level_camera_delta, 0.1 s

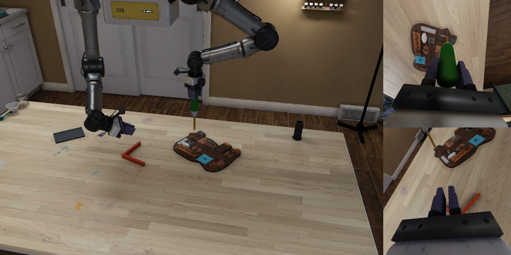R -280 865 1348, 80 49 35, 31 15 -94, 10. L 13 775 1523, -1 100 2, 64 0 77, 37. Base. Camera 1780, 0 53 85, 100 0 0

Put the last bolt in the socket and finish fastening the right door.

R500500500500500500500 L503502499500500500463
